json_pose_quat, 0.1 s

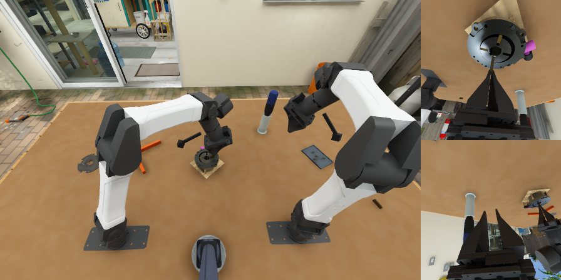R 371 -324 941, 31 39 -87, -78 63 0, 20. L 335 -28 849, -3 -37 -93, 100 -4 -1, 3. Camera -82 -2 1403, 66 -2 -75, -3 -100 0
{"right": {"position": [0.371, -0.324, 0.941], "rotation": [0.231, -0.417, 0.872, 0.113], "gripper": 0.020}, "left": {"position": [0.335, -0.028, 0.849], "rotation": [0.125, 0.706, 0.683, -0.139], "gripper": 0.003}}

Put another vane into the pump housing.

{"right": {"position": [0.370, -0.324, 0.940], "rotation": [0.232, -0.416, 0.872, 0.113]}, "left": {"position": [0.335, -0.024, 0.849], "rotation": [0.161, 0.698, 0.675, -0.177], "gripper": 0.000}}
